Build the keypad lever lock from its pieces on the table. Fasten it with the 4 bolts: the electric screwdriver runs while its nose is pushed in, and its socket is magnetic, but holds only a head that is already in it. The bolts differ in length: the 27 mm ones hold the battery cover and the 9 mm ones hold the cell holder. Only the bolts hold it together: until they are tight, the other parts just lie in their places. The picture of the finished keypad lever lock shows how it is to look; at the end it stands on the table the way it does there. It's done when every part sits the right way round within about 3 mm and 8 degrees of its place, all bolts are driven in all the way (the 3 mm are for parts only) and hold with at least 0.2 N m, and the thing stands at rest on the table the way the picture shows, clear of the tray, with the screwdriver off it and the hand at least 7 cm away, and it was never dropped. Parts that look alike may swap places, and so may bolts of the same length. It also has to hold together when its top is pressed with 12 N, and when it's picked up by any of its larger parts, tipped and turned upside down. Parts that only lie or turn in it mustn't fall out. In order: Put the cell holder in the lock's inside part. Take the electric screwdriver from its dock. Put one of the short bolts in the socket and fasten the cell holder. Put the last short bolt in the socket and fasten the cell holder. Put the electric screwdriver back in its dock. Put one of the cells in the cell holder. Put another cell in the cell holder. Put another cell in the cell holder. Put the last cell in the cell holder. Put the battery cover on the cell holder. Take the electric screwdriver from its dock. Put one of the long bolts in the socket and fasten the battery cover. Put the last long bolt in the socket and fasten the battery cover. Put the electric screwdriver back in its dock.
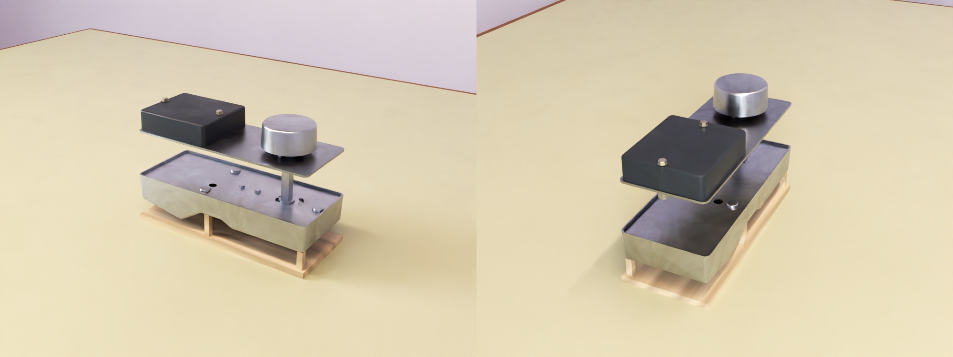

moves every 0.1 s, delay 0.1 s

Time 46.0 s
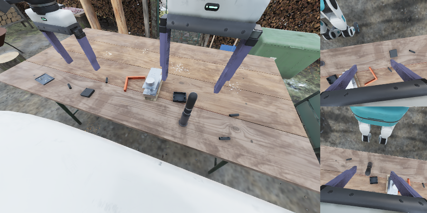C555 R518553307501600500406501533128e584501272 L420568352500600501406500534128e380505288 E520555

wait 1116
R500498500 L500498500
R500491500e500491500 L500491500e500491500
R500483500e500483500 L500483500e500482500
R500480500e500479500 L500480500e500479500
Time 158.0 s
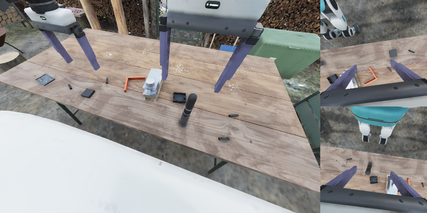C555 R518549307501600500406501533128e584498271 L420564352500600501406500534128e381502288 E520555

R500483500e500482500 L500483500e500482500
R500489500 L500489500
hold
hold
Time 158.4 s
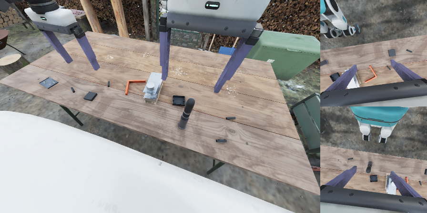C555 R520554301501600500405501532128e587502266 L422569346500600501406500533128e383507281 E520555

hold
R500500500
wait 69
B500500501
R499500500 L498500499 B500500505
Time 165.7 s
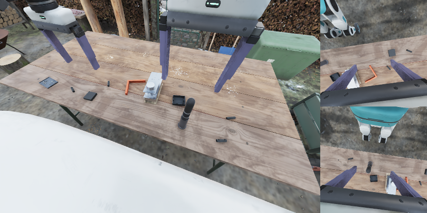C555 R520554301501600500405501532128e587502266 L422569346500600501406500533128e383506281 E520555

R496500501500499500500 L494500497500499500500 B500500512
R492500502500497500500 L489501494500497500500 B500500521
R490500503500497500500 L486501492500497500500 B500500529
R489500502500497500500 L484500491500497500500 B500500536
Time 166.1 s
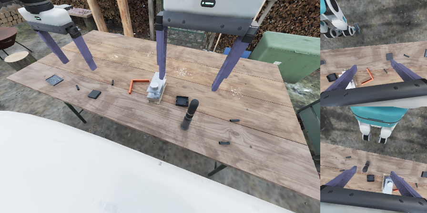C555 R513554303501600500403501525128e582502269 L412569340500600502403499526128e378510276 E520555

R489500502500497500500 L485500491500497500500 B500500542
R490500502500497500500 L486500491500497500500 B500500549
R490500502500497500500 L487500491499497500500 B500500555
R490500502500497500500 L487500491499497500500 B500500561
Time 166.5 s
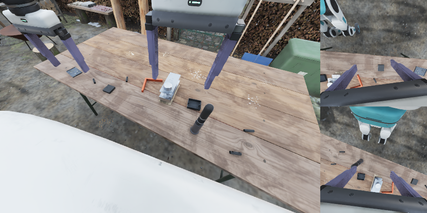C555 R504553308501600499402501517128e575501277 L400568337500600501402500518128e370517273 E520555

R491500501501497500500 L488500492500497501500e493521497 B500500566
R493500501501498500500 L489500492500498501500 B500500570
R494500501500498500500 L491500493499498501500 B500500573
R494500501500498500500 L492500495499498501500 B500500576
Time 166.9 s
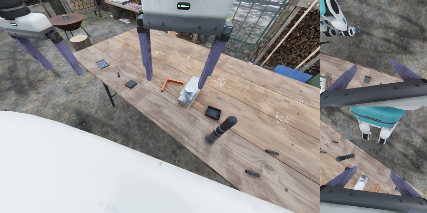C556 R498553306501600500401501512128e570501277 L393568330500600501401500512128e366526268 E520555

R495500500500498500500 L493500495 B500500579
R496500500 L495500495500499500500 B500500580
R497500500 L496500497500499500500 B500500580
B500500580
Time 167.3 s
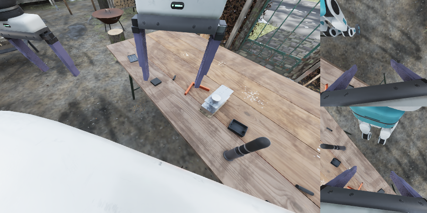C555 R499552308502600500401502511128e571500279 L394567330500600501401500511128e368531270 E520555

L499500499 B500500580
L500500499 B500500578
R501500500 L502500501 B500500575
R503500500 L504500503 B500500572
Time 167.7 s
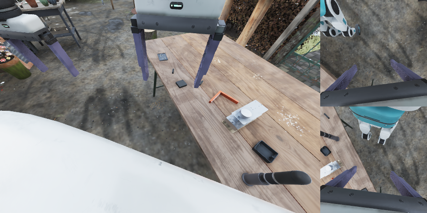C555 R497547306502600500401502512128e568495276 L392563330500600501401500513128e365526269 E520555

R504500500500501500500 L505500503500501501500e502491502 B500500569
R505500499e505499498 L506499504500502501500 B500500564
R506499499500502500500 L508500506500502500500 B500500559
R507499499501503501500 L510499507500502500500 B500500553
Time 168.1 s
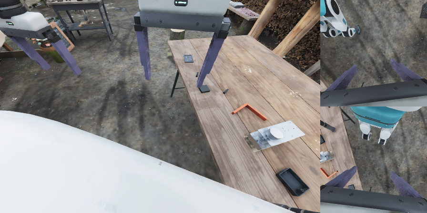C555 R500552307502600500401502514128e570499277 L395567332500600501401499514128e367525269 E520555

R508501498500502501500 L511501506500503500500 B500500547
R509500498500502500500 L512499508500503500500 B500500540
R509500498500503500500 L513500509500503500500 B500500533
R510500498500503500500 L514500509500503500500 B500500525
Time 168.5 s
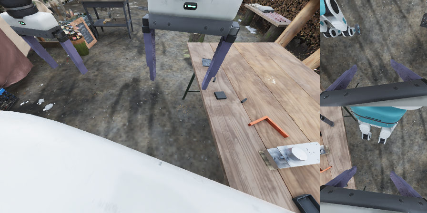C555 R509552306501600500403501523128e578500274 L408567341500600501403499524128e372516277 E520555

R510500498500503500500 L515499509500503500500 B500500517
R511500498500504500500 L515499509500503500500 B500500510
R511500497500504500500 L515500509500503500500 B501500504
R509500498500503500500 L514500508500503500500e510485506 B507500500
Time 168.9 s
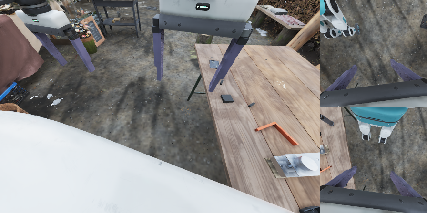C554 R518551305501600500405501532128e584500270 L420567350500600501406499533128e379508286 E520555

R507500499 L510500506 B517500499
R505501501499501500500 L506501505500501500500 B528500500
L503501503e502496500 B537500500
B544500500
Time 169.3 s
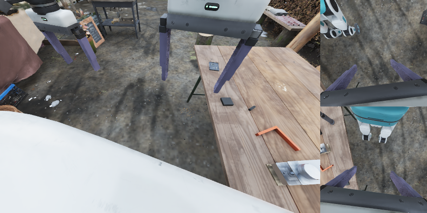C555 R520551312501600500406501533128e585499274 L422566357500600501406499533128e382503290 E520555

R500500500 B551500500
B557500500
B562500500
L500501501 B564500501
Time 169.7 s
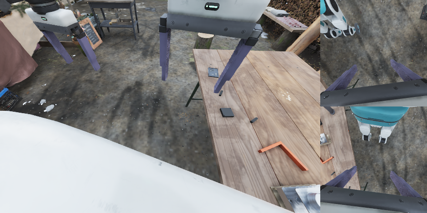C555 R523552317501600500406501533128e588500278 L426567362500600501406499533128e385504295 E520555

B566500501
B566500500
B564500500
B561500500
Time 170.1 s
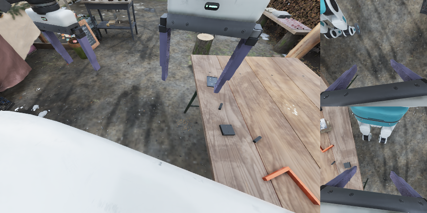C554 R520550316501600500406501533128e587499281 L423566361499600501406499533128e383503297 E520555

B557500500
B551500500
B543500500
B535500500
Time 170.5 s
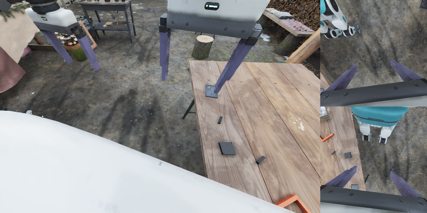C555 R521552314501600499406501533128e587500277 L424567360499600500406499533128e384504293 E520555

B527500500
B518500500
B508500500
R500499498 L501499499 B501500497
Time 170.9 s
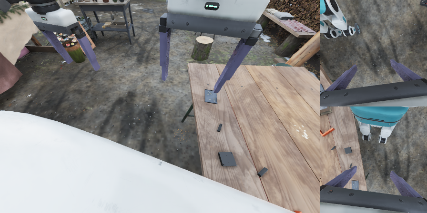C555 R519551306501600499406501533128e585499270 L422566351499600500406499533128e382503286 E520555

R502499497500501500500 L504499501501501499500 B499500490
R507500498500502500500 L509500505501502500500 B500500481
R511501499500503500500 L514500508500503500500 B501500473
R512501497500503500500 L517500509500504500500 B501500466
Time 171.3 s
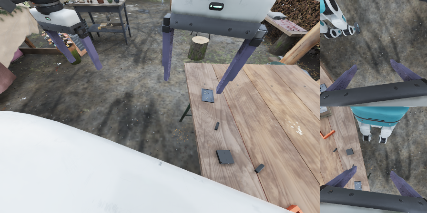C555 R526551304501600500408501539128e589500267 L432566356500600501408500540128e387501291 E520555

R510500496500503500500 L516499508500504500500 B500500459
R509500496500503500500 L516499506500503500500 B500500452
R510500496500504500500 L516500507500503500500 B500500445
R510500497500503500500 L515501507500503500500 B500500439
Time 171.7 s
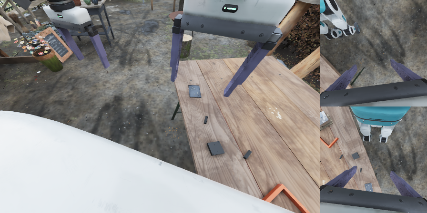C555 R529549304501600500410501544128e593498265 L438564361500600500411499545128e393495300 E520555

R509500497500503500500 L514500506501503500500 B500500435
R507500497 L512499505501502499500 B500500430
R506499497500502500500 L510500504500502499500 B500500426
R506500497500502500500 L509500503500502500500 B500500423
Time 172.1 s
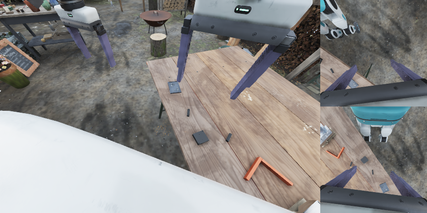C555 R533552298501600500413501549128e596501258 L445567360500600500413500550128e398496301 E520555

R505500498 L508499503 B500500422
R503500498500501500500 L506499502501501500500 B500500421
R502500499 L504500501 B500500420
L502500501 B500500420
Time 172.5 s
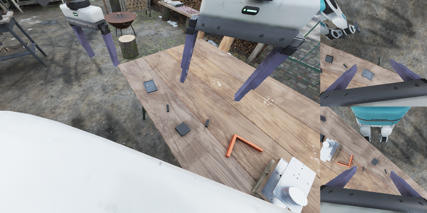C555 R538552297501600500415501553128e599501257 L454567363500600501416499554128e402495303 E520555

R501500500 B500500421
R500500500 L499500499 B500500423
R498500500 L496500498 B500500426
R496500501 L494500498500499500500 B500500431
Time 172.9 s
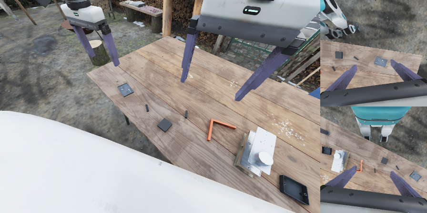C554 R538551298501600500415501553128e599500258 L453566364500600501416499554128e402494304 E520555

R495500502500499499500 L492500497500498500500 B500500435
R494500502500498499500 L491500497 B500500440
R494499502500498500500 L490500496501498500500 B500500446
R493499503500497500500 L488500495500497500500 B500500452
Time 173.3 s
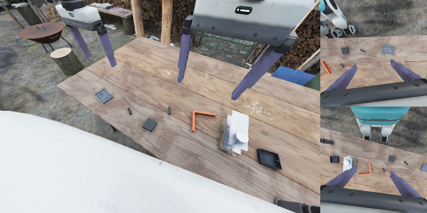C555 R530552300501600500412501548128e593502261 L441568360500600501412499548128e394497298 E520555

R491500503500497500500 L487500494500497499500 B500500459
R491500504500497500500e492497503 L485501494500497499500 B500500467
R490500504500497500500 L484500493500497500500 B500500474
R489500503500497500500 L484500493500497500500 B500500482
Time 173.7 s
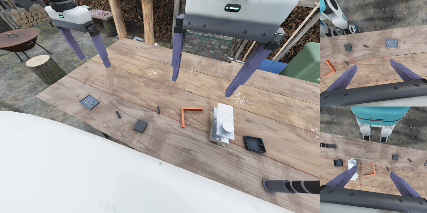C555 R525551302501600500408501540128e590499264 L431566354500600501409500541128e388498291 E520555

R489500503500497500500 L484500492500497500500 B500500490
R489500504500496500500 L483500492500497500500
R490500503500497500500 L485501492500497500500
R493500502500498500500 L489500494
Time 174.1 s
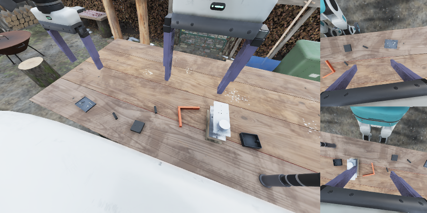C555 R518549306501600500406501534128e585498271 L421565352501600502406500534128e382501288 E520555

R497500501 L494500497499499501500
L498500499499499501500
hold
hold
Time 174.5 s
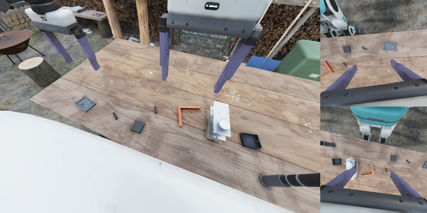C555 R518549307501600500406501533128e584498271 L420565352500600501406500534128e381502287 E520555

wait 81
E499499
E483493
E456483
E430473
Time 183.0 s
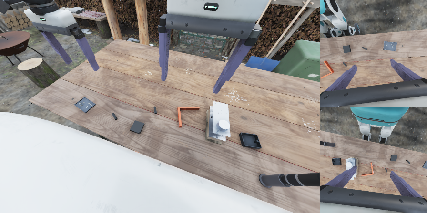C554 R518549307501600500405501533128e584498272 L420565351500600501406499533128e381502287 E517554

E419468
E431473
hold
hold
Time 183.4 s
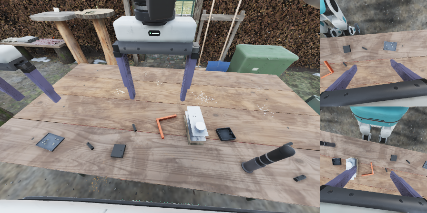C549 R498554306501600500400501503128e572502292 L391569320500600501400499504128e373506247 E498547

hold
hold
hold
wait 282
L499501501501501500500
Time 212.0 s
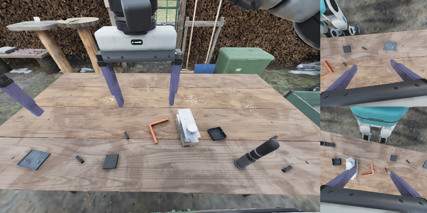C546 R491554305501600500400501494128e566503298 L383570309499600501400499495128e372506235 E497546

L498503502502502500500
L498505502502502500500e499502496
L497506504503504500500
L497507506505506500500e497503493
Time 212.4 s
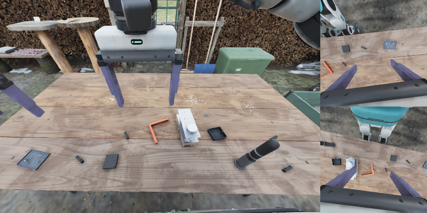C546 R491554305501600500400501494128e566503298 L382571310499600504400499499128e371508233 E497546

L496510507507507500500e497504491
L496511508508508500500
L498512509508509500500e496509490
L499513512509511501500e497506490
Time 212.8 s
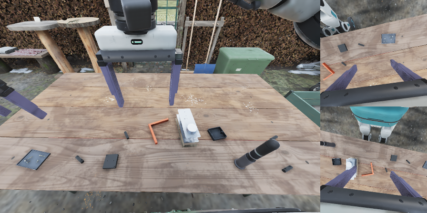C546 R491554305501600500400501494128e566502298 L381577315501598517401498514128e369511229 E497546

L501514513511513501500e495510489
L505516514512514501500e494514488
L509516517513516501500e495516490
L514515519514518502500e495518490
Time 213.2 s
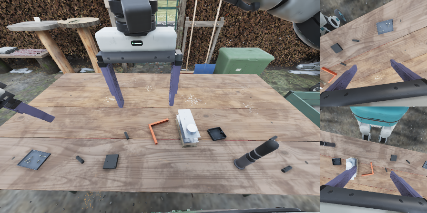C546 R491555305501600500400501494128e566503298 L384584321505594535407492536128e367517225 E497546

L520513520516520502500e495520491
L528511521518521502500
L535508522519523502500
L543503523521525502500e498521497
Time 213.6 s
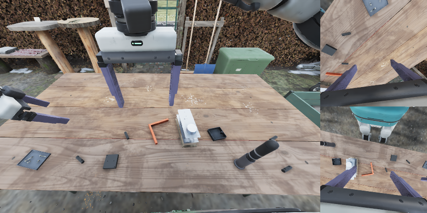C546 R491555305501600500400501494128e566503298 L395588329516583553422478558128e365527222 E497546

L550498522524525503500
L554491521526526505500
L555484521529526508500
L551479521533526513500e500523508
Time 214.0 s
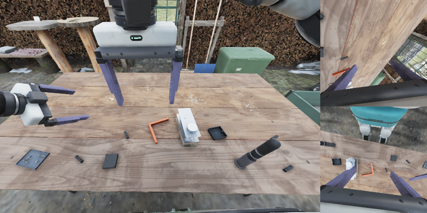C546 R490553305501600500400501493128e565503298 L421583339536557574457440567128e365536221 E497546

L541475519535524518500e500515508
L528475517534520521500
L516481514530516522500e500508507
L509484511528514524500
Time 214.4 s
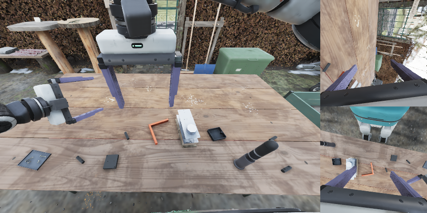C546 R491555305501600500400501494128e566503298 L433576346546534582495409540128e365543226 E497546

L507484508527513525500
L510489504526513525500e500502505
L515489501526515525500
L522488496526517526500
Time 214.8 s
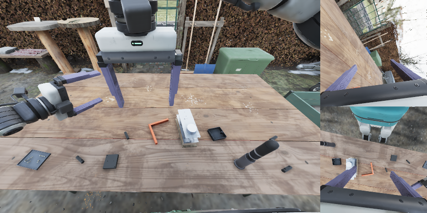C546 R491555305501600500400501494128e566503298 L438569347554518582537407496128e365544229 E497546

L530488488528520526500
L539488480530523526500
L547489471531526527500
L553491461533530527500
